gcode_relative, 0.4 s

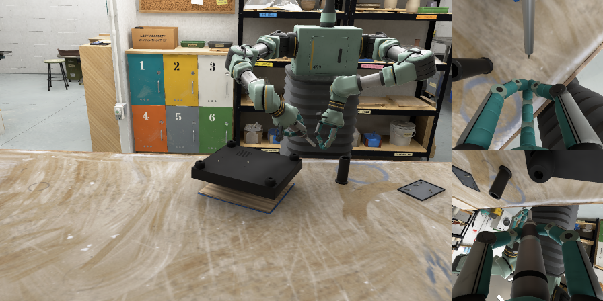R 502 -163 203, -51 60 -61, -81 -58 9, 23, tips 0 -17 145, 22 11 147, -14 7 145. L 399 -43 99, 18 -22 -96, -36 -92 15, 0, tips 0 5 145, 5 -2 145, -6 -4 146. Base. Camera 1805 -383 641, -93 -3 -38, -4 100 1

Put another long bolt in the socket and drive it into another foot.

T1 G91 G1 X38.3 Y-62.6 Z39.0 A-12.3 B-10.7 C1.2 S22.2
T2 G91 G1 X19.1 Y66.5 Z-2.6 A-2.3 B7.4 C19.0 S11.7
T2 M100 (thumb) 0.0 8.3 3.3
T2 M100 (index) 9.4 -5.1 4.4
T2 M100 (middle) -9.8 -5.3 4.8
